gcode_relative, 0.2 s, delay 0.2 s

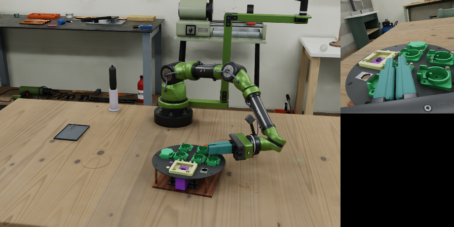R 467 192 861, 34 -94 -2, -94 -34 2, 6. Camera 1726 242 1466, -92 -14 -36, -15 99 1

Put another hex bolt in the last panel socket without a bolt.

G91 G1 X0.0 Y-0.1 Z-0.8 A0.0 B0.0 C0.0 S3.5
